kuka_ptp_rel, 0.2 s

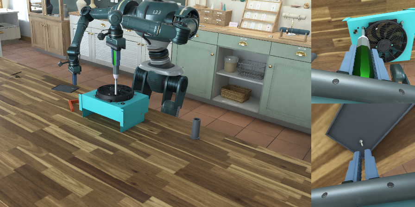R joints 36 86 -83 104 -108 47 48, 279 -463 42, 0 0 -100, -39 -92 0, 8. L joints 89 27 -78 84 -92 102 36, 514 119 345, -1 0 -100, -35 -94 0, 27. Torso joints 479. Base. Camera 1639 1157 770, -75 -53 -38, -59 80 5

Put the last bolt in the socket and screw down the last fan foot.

R: PTP_REL {A1 -0.79, A2 -2.69, A3 -0.29, A4 -3.64, A5 0.08, A6 -1.22, A7 -1.92}
R: GRIP(9.1)
L: GRIP(0.0)
